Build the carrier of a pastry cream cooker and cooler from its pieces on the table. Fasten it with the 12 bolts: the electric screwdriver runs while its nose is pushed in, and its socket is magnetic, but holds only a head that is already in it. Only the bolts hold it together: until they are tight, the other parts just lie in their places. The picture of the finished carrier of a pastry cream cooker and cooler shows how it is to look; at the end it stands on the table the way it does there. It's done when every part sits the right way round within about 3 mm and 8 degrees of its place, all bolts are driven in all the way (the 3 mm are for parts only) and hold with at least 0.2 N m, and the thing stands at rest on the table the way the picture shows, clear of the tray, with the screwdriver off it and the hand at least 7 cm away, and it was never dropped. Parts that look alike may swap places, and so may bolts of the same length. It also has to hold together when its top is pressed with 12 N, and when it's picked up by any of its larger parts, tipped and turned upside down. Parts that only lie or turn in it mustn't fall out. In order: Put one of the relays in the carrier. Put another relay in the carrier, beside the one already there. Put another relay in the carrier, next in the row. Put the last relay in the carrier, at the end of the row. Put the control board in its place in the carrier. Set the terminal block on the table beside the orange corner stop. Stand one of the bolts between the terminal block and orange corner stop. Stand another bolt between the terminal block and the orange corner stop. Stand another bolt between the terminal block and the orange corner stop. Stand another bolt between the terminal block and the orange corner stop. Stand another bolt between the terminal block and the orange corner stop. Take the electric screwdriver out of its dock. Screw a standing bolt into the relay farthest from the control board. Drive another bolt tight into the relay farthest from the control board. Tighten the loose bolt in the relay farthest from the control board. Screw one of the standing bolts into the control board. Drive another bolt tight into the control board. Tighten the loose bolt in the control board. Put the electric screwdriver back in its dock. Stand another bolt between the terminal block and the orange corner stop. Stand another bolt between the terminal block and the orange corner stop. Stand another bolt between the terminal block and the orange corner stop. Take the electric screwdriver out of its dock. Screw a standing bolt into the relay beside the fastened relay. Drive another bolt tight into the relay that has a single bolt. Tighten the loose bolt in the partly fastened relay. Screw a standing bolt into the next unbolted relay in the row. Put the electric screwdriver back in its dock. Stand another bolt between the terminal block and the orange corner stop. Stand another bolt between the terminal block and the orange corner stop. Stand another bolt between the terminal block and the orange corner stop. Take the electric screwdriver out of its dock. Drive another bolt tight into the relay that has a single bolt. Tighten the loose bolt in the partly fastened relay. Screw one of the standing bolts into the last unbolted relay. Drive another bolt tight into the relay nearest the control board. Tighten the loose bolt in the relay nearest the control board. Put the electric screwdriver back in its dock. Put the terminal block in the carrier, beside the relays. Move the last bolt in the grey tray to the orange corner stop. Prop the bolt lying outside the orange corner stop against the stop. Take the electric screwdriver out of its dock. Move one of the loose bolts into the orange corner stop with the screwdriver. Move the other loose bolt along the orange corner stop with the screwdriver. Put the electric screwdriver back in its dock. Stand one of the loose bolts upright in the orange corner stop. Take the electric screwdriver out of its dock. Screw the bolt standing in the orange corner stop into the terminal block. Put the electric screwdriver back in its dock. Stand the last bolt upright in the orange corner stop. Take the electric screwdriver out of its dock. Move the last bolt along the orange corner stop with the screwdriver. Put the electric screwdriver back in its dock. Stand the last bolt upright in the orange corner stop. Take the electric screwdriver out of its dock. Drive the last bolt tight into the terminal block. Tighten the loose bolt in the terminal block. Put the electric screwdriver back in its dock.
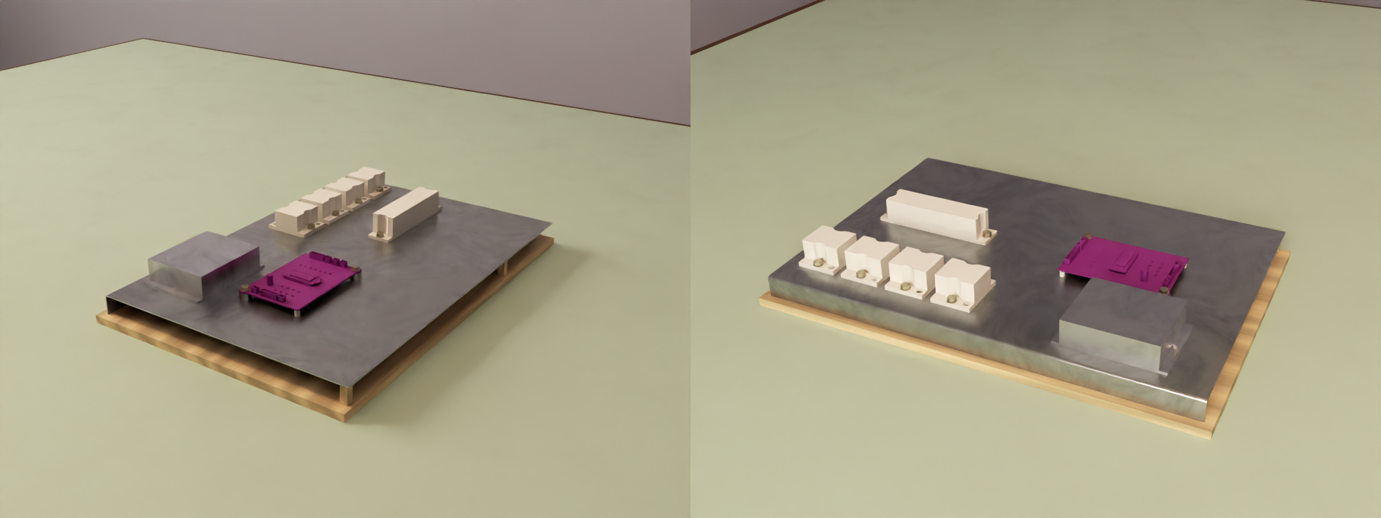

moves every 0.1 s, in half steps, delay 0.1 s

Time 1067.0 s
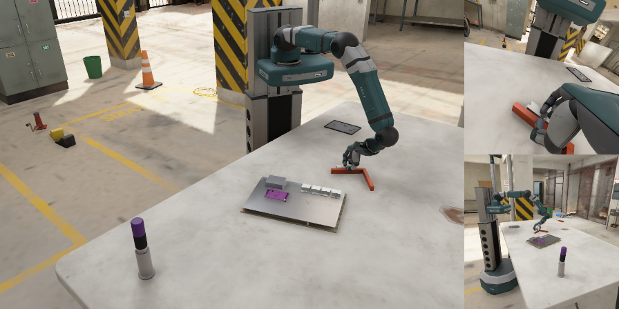C527 R605692583466594497491500600004t518533606i518561608m506543574e599578608

hold
hold
hold
hold
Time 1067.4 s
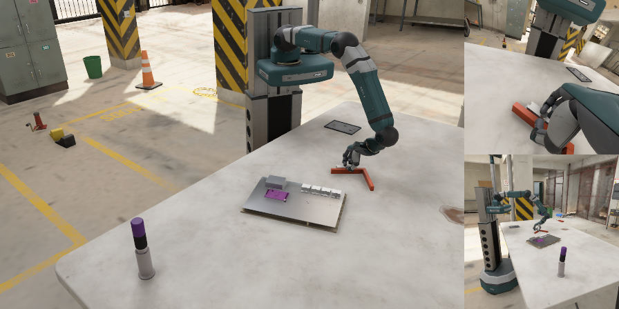C527 R605692583466594497491500600004t518533606i518561608m506543574e599578608

hold
hold
hold
hold
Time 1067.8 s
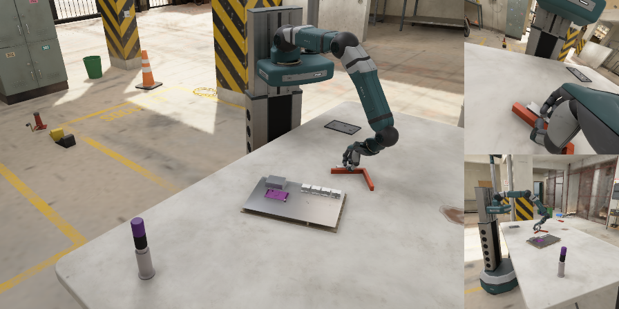C527 R605692583466594497491500600004t518533606i518561608m506543574e599578608

Rt500498501
Rt499500500i500499499
Rt500501500i500498499m500500498
hold
Rm500500497
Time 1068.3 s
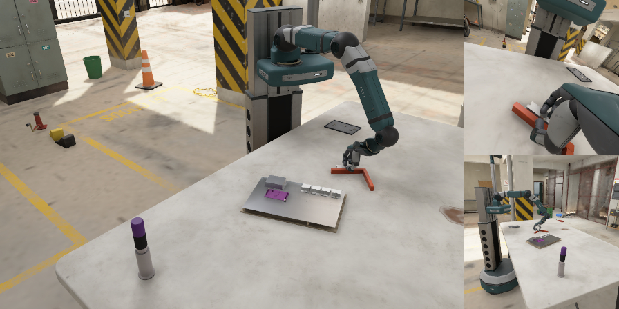C527 R605692583466594497491500600003t518533606i518560607m506543573e599578608

Rt500501500
hold
Rm500500499
Ri500499500
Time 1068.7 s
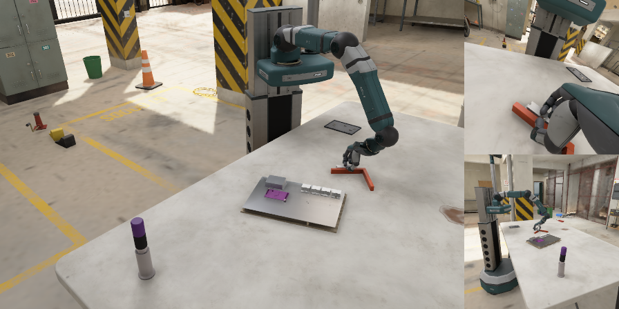C527 R605692583466594497491500600002t518534606i518559607m506543571e599578608

hold
hold
Rt500501500
hold
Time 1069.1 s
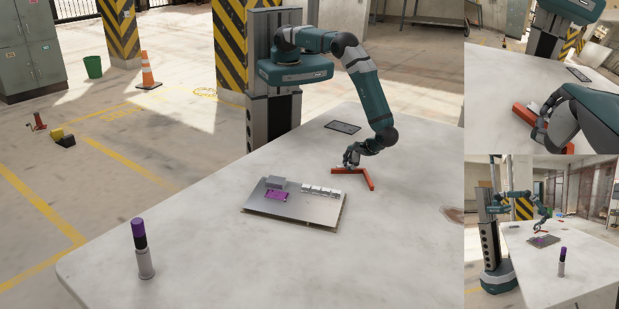C527 R605692583466594497491500600001t518535606i518558607m506543570e599578608

hold
Ri500499500
hold
hold
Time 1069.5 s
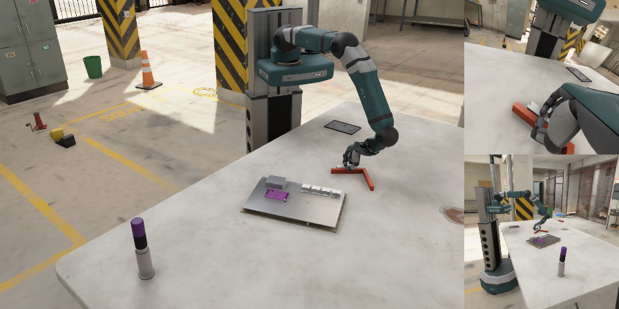C527 R605692583466594497491500600000t518536606i518558607m506543570e599578608

hold
hold
hold
hold
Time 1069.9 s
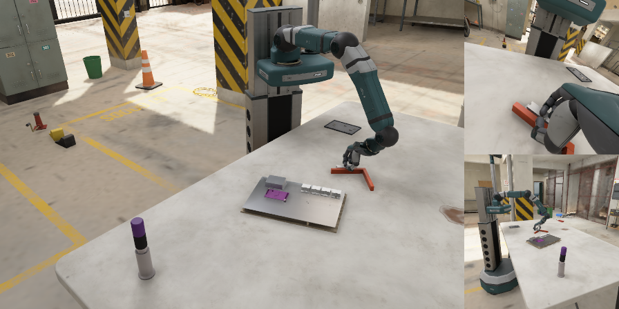C527 R605692583466594497491500600000t518536606i518558607m506543570e599578608

hold
hold
hold
hold
hold
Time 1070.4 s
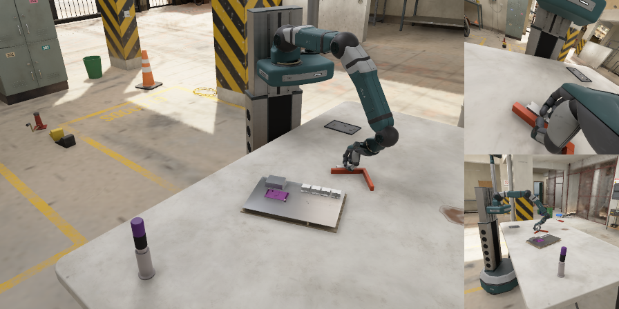C527 R605692583466594497491500600000t518536606i518558607m506543570e599578608

hold
hold
hold
hold
hold
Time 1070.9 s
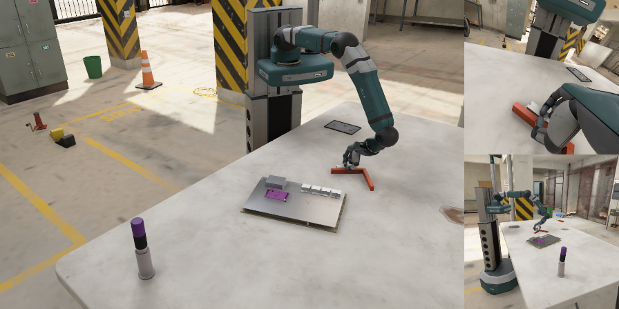C527 R605692583466594497491500600000t518536606i518558607m506543570e599578608

hold
hold
hold
hold
hold
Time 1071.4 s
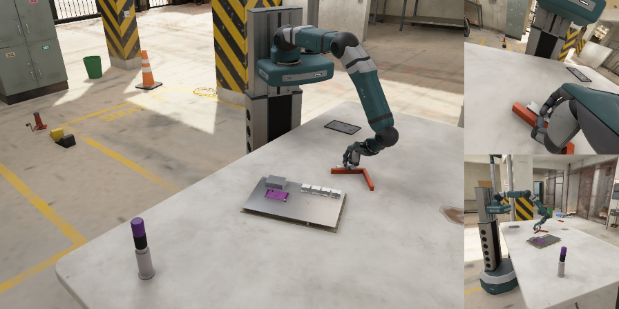C527 R605692583466594497491500600000t518536606i518558607m506543570e599578608

hold
hold
hold
hold
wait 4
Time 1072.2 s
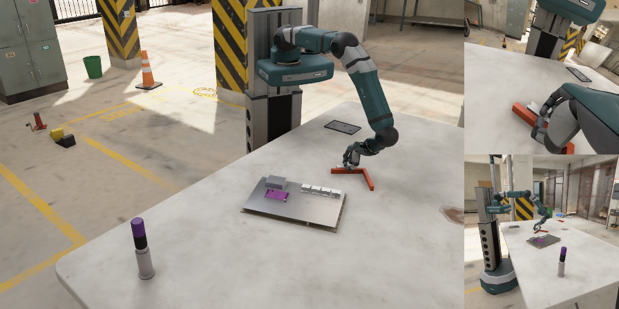C527 R605692583466594497491500600000t518536606i518558607m506543570e599578608

hold
hold
hold
hold
hold
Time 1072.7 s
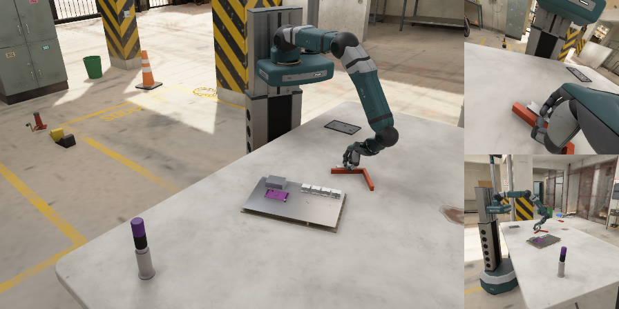C527 R605692583466594497491500600000t518536606i518558607m506543570e599578608

hold
hold
hold
hold
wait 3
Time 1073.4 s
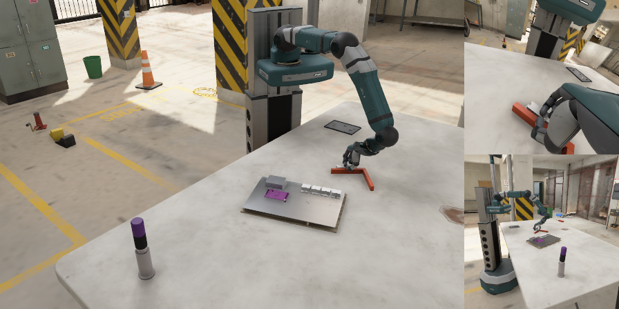C527 R605692583466594497491500600000t518536606i518558607m506543570e599578608

hold
hold
hold
hold
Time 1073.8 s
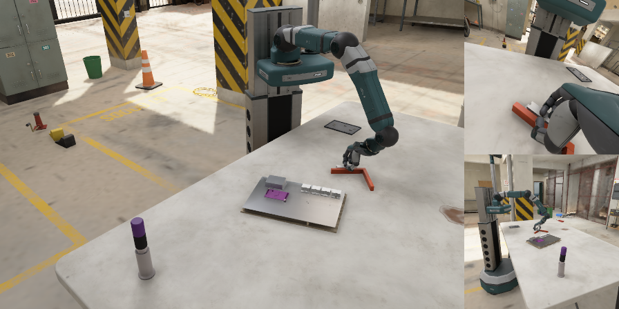C527 R605692583466594497491500600000t518536606i518558607m506543570e599578608

hold
hold
hold
hold
hold
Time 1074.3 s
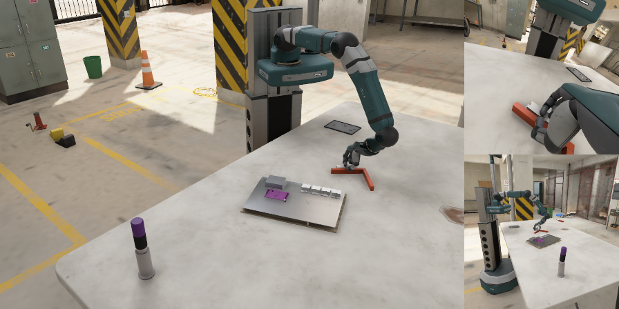C527 R605692583466594497491500600000t518536606i518558607m506543570e599578608

hold
hold
hold
hold
hold
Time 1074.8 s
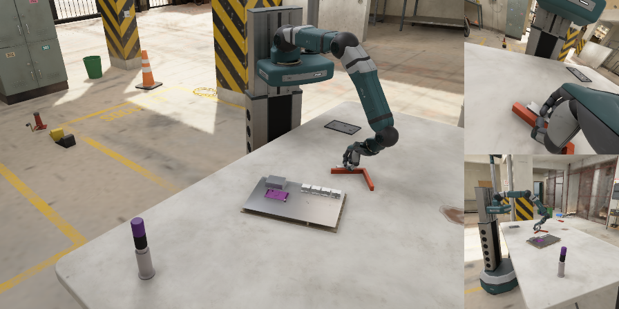C527 R605692583466594497491500600000t518536606i518558607m506543570e599578608

hold
hold
hold
hold
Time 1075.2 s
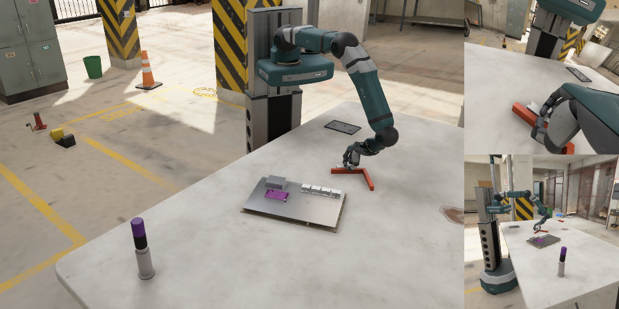C527 R605692583466594497491500600000t518536606i518558607m506543570e599578608

hold
hold
hold
hold
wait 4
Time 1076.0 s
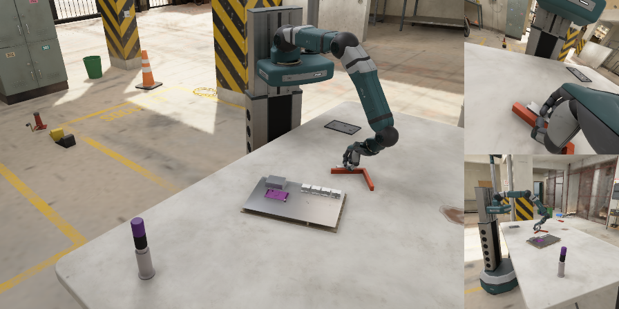C527 R605692583466594497491500600000t518536606i518558607m506543570e599578608

hold
hold
hold
Rt500501500i500499500
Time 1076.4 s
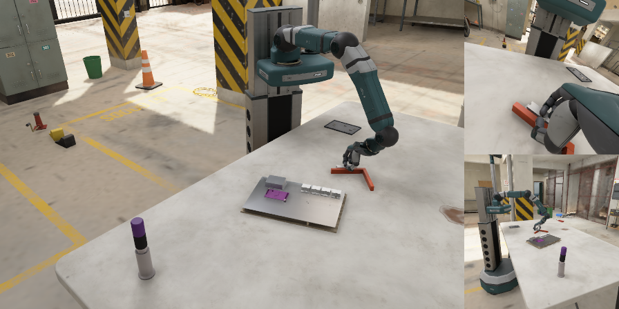C527 R605692583466594497491500600000t518536606i518558607m506543570e599578608

Rt500504498i501496498
Rt501508496i502492496m500500498
Rt501510495i502491495m500500497
Rt499498502i499503502m500500499
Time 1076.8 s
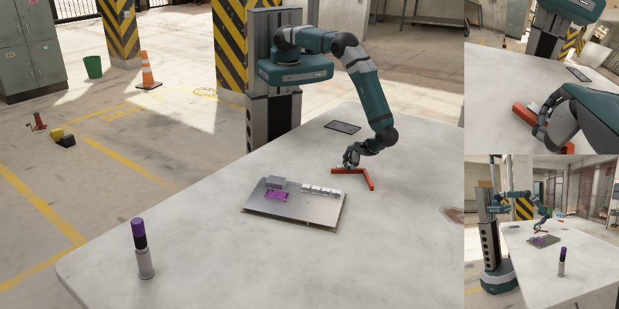C527 R605692583466594497491500600000t518540604i520553605m506543569e599578608

Rt499496503i499505503m500500506
Rt499494503i498507503m500500506
Rt500492501i499507501m500500502
Rt500492501m500500501
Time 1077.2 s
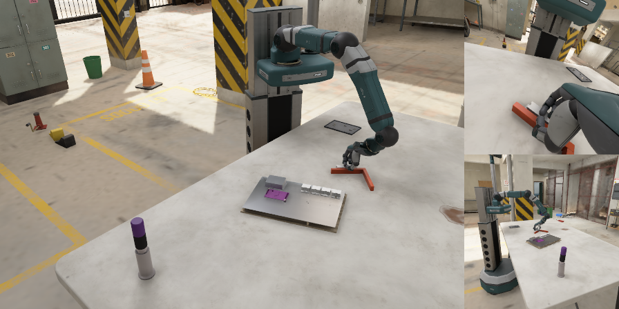C527 R605692583466594497491500600000t518536606i518559608m506543573e599578608

Rt500493501m500500501
Rt500495501
hold
R500500498
R502492496
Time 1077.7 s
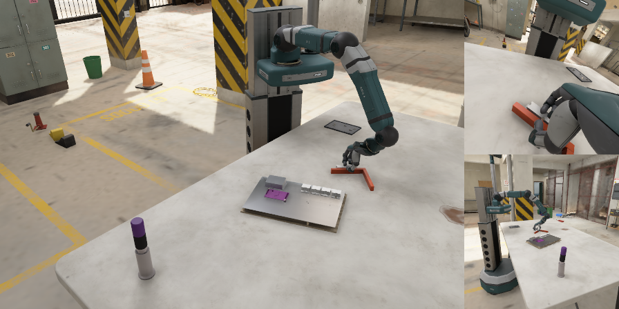C527 R605692583466594497491500600008t518530606i518562608m506543574e599578608

R506480494
R514474488500498500500t500502500
R522476481
R518484484500498500500
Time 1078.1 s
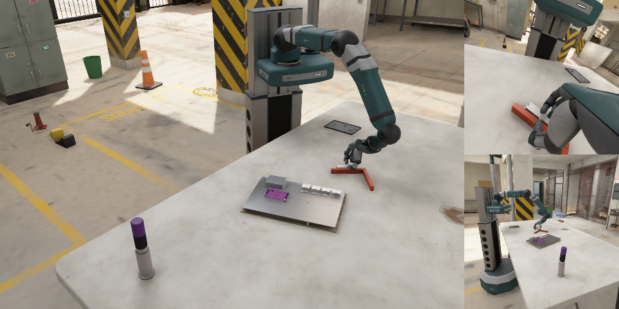C527 R607687581466594497491500600009t518529607i518562608m506543574e600577609

hold
R502500500
hold
R500500500t500501500
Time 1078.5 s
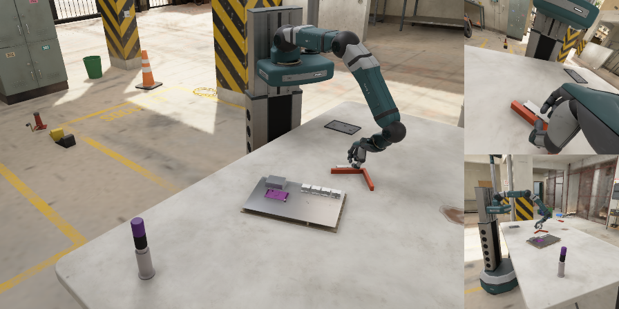C527 R609686579466594496490500599007t518530607i518562608m506543574e600578609

hold
hold
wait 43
R504498502498502502500t500503500i500499500
R518492512488508506500t500505498i500496498m500500499
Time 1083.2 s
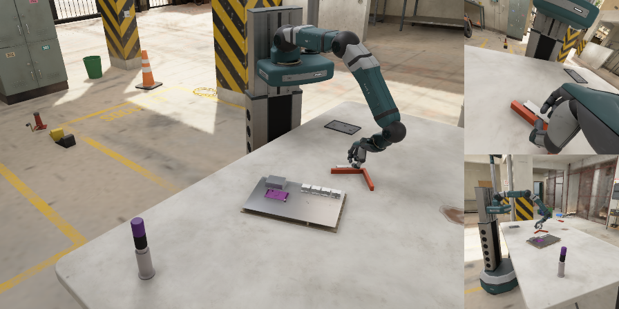C527 R609686579466594496490500600007t518531607i518562608m506543574e600578609

R537486523474516511500t501511495i502490495m500500497
R553480535462524511500t502516491i503485491
R565478544454532511500i503487493m500500497
R569478552454536507500t501507497i501493498m500500497
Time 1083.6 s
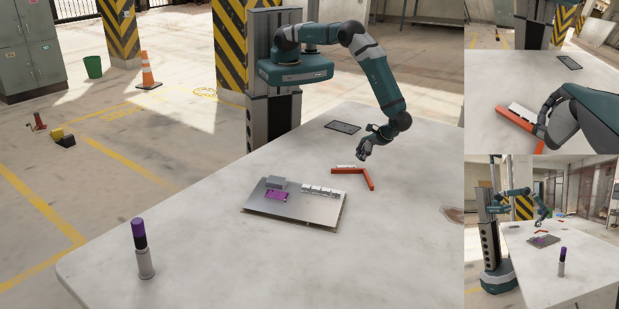C527 R618683585457588482504522597000t519541603i520553603m506543571e606569614

R571480558456538503500t499493504i499506505m500500502
R568486564460538497500m500500502
R564492568464536493500m500499503
R560496571468536491500i499503501m500500502
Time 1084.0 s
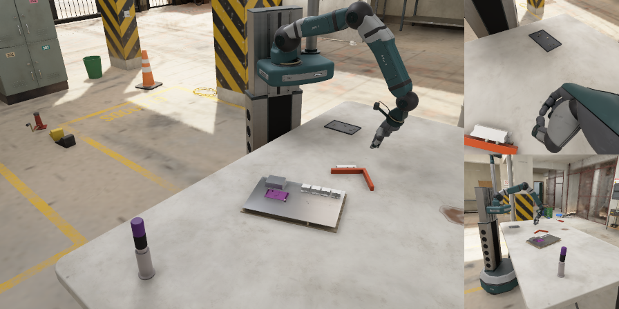C527 R636679601448578467532554578000t518536606i519558608m506543572e616553630

R556498571472534487500
R554500571476534485500
R552500573478536483500m500501501
R548500577481536478500
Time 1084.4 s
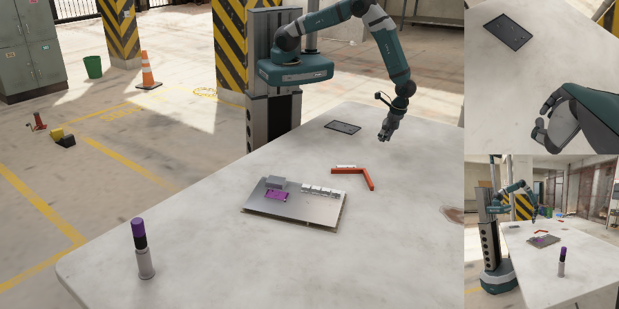C527 R647679615447577465553562558001t518535606i518559608m506543574e620548639

R544500579483536476500
R544500583487538474500
R544500587491538472500
R540500591495536472500
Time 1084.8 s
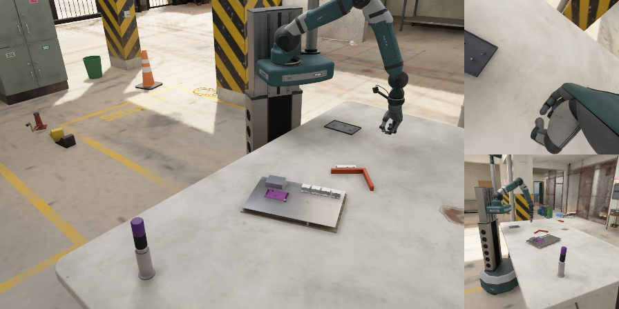C527 R659679636453584472579554530002t518535607i518559608m506544574e624541654

R536500593499536472500
R532500593503536470500
R528498593507536468500
R522500593511536468500
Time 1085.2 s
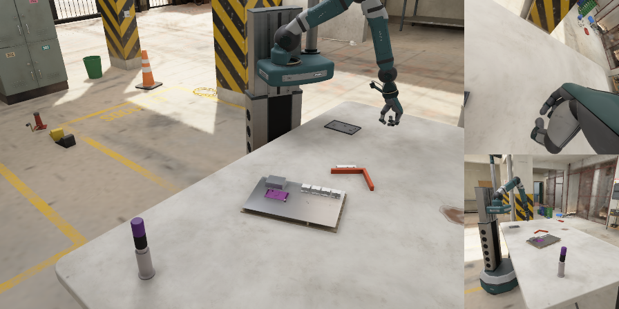C527 R666679653465592483593536510002t518535607i518559608m506544574e625538663

R516502594517536470500
R510506596521534469500
R506512596523532467500
R504516590525528471500
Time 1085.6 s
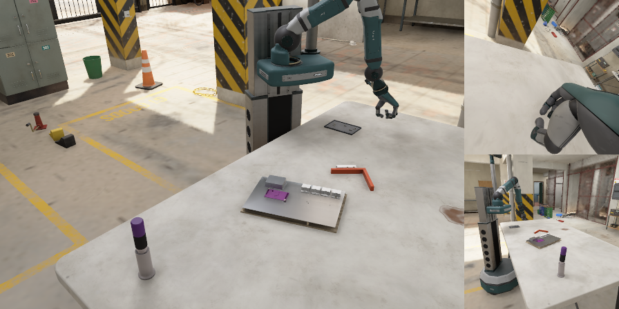C527 R670680676489599505598511485002t518535607i518559608m506544574e628539676

R502516580527524475500
R500514562524518481500
R499512544516512488500
R499506524510506494500
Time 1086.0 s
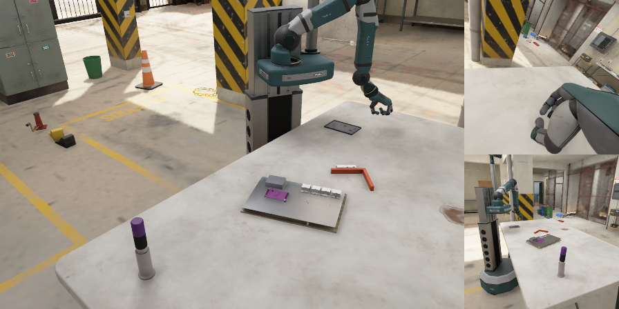C527 R671683690505597522596501472002t518535607i518559608m506544574e632545683

hold
R498500502
hold
hold
hold
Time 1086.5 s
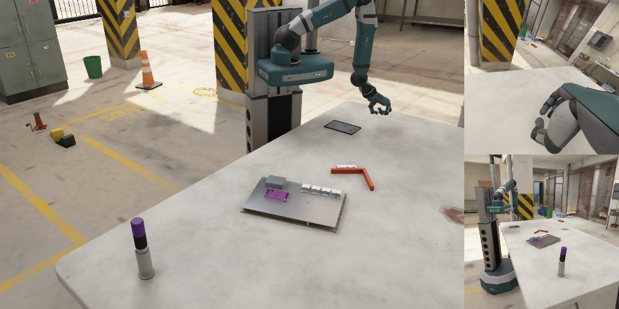C527 R671683691506597523596501471002t518535607i518559608m506544574e632545684

hold
R500500500
B494500500
B484500500
B472500500
B461500500
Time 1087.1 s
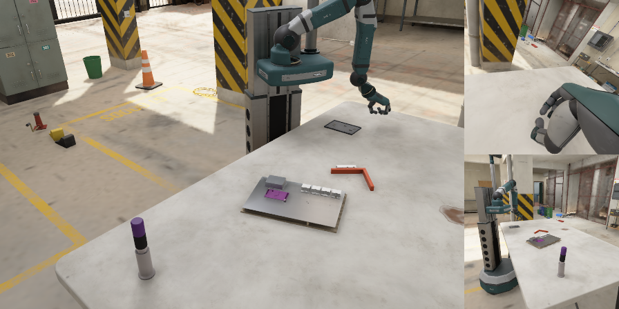C527 R670684695506597523596501471002t518535607i518559608m506544574e631545690

B451500500
B444500500
B439500500
B436500500
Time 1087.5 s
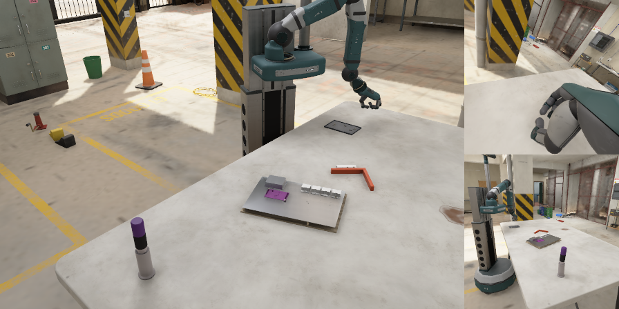C527 R665684714506597523596501471002t518535607i518559608m506544574e626545706

B435500500
B437500500
B443500500
B450500500
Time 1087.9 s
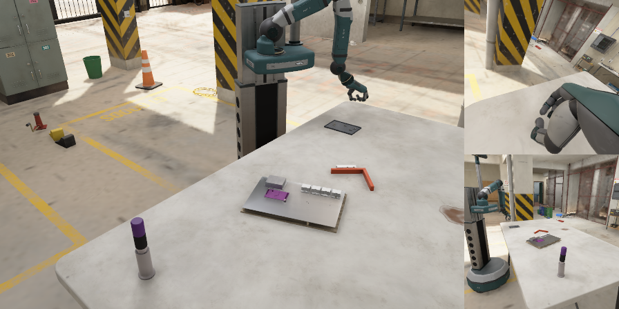C527 R657683741506597523596501471002t518535607i518559608m506544574e618545733

B459500500
B469500500
B481500500
B493500499
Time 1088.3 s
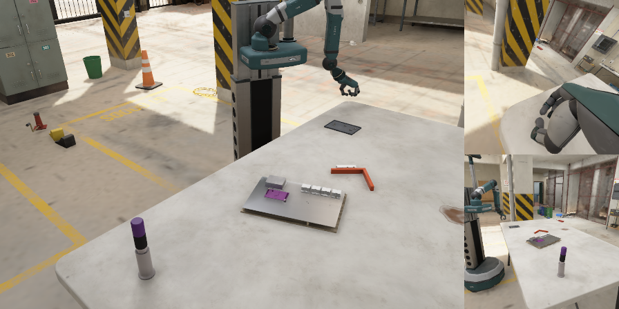C527 R652683758506597523596501471002t518535607i518559608m506544574e613545751

R500500494 B501500494
R500500486500502500500 B507500485
R497500478500506498500 B511500475
R497500468500508500500 B515500465
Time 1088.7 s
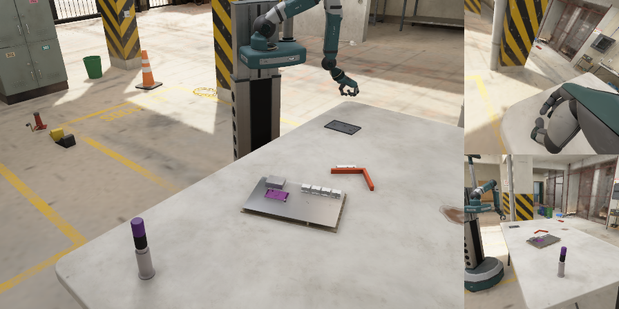C527 R652683753508597523594500467002t518535607i518559608m506544574e613545745

R496500464500508500500 B518499456
R495500466500508500500 B522499448
R494500469500508500500 B525499441
R493500471500508500500 B528498435
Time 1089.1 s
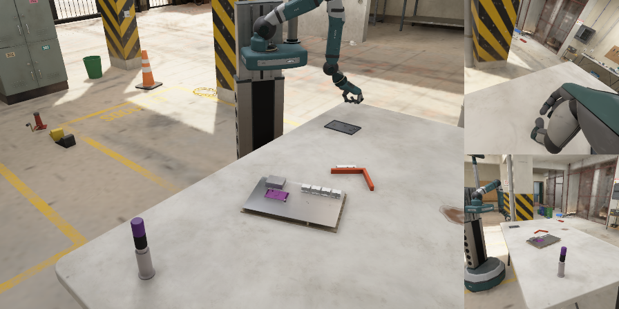C527 R649684722512597521586500449002t518535607i518559608m506544574e610545720

R492500473500506500500 B530498429
R492500477500506500500 B531498426
R492500484 B533498423
R490498487500504500500 B534497420
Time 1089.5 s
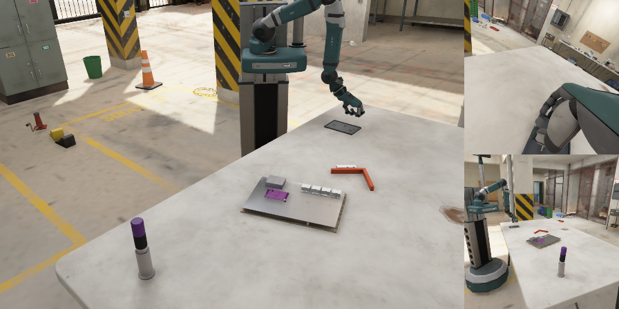C527 R636684680517597517569500428002t518535607i518559608m506544574e598545688

R490498489 B534497420
R494500494 B533497422
R501500502 B532498425
R504500505 B531498427
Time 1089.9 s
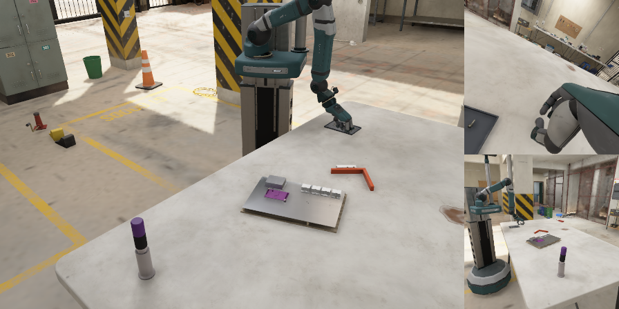C527 R613684642521597512548501412002t518535607i518559608m506544574e579545660

R505500506500498500500 B529498431
R507498507500496500500 B527498437
R511498511499496499500 B524498444
R516500515499494499500 B521499452
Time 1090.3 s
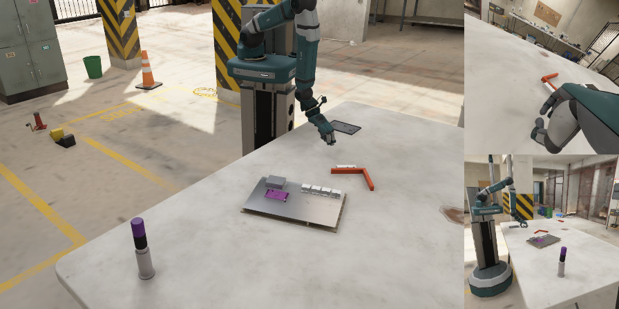C527 R590683617523597508531500405002t518535607i518559608m506544574e561545642

R522500518500492500500 B517499460
R525500517500492500500 B514499468
R526498516500492500500 B509499477
R528500516500492500500 B505499488
